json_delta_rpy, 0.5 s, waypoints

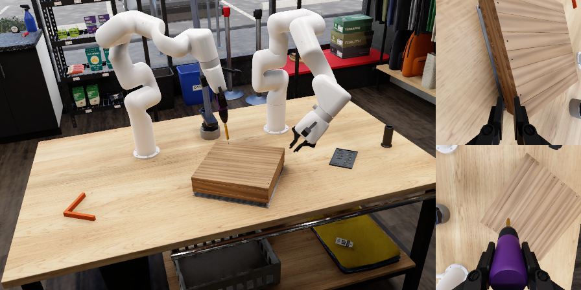R 328 -18 328, 2 20 -98, 100 1 2, 36. L 475 244 144, -9 -64 -76, -66 -53 53, 14. Camera 1753 -376 946, -85 20 -49, 26 96 -6

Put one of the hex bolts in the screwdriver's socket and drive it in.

{"right": {"position": {"x": -79.3, "y": -14.5, "z": -12.6}, "rotation": {"roll": -5.2, "pitch": 0.9, "yaw": -0.1}, "grip": 0.00}, "left": {"position": {"x": -7.9, "y": 61.8, "z": -17.7}, "rotation": {"roll": 16.3, "pitch": 13.8, "yaw": 25.4}, "grip": 0.11}}
